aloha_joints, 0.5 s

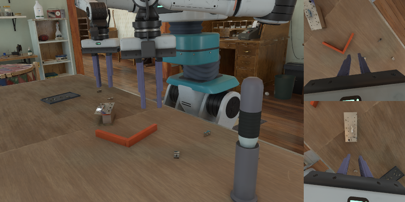R joints 98 17 -105 97 -84 77 33, 429 -31 101, 0 0 -100, 71 -70 0, 34. L joints 73 58 -70 98 82 -97 92, 470 327 120, 0 0 -100, -81 58 0, 29. Torso joints 326. Base. Camera 829 835 323, -55 -78 -30, -81 59 -5
[1.281, 1.016, -1.224, 1.714, 1.437, -1.691, 1.613, 0.22, 1.712, 0.292, -1.836, 1.695, -1.466, 1.337, 0.582, 0.26, 0.326, 0.000, 0.000, 0.000]

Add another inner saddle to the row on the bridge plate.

[1.286, 1.015, -1.222, 1.715, 1.439, -1.698, 1.614, 0.22, 1.726, 0.568, -1.939, 2.033, -1.575, 1.264, 0.830, 0.27, 0.324, 0.000, 0.000, 0.000]
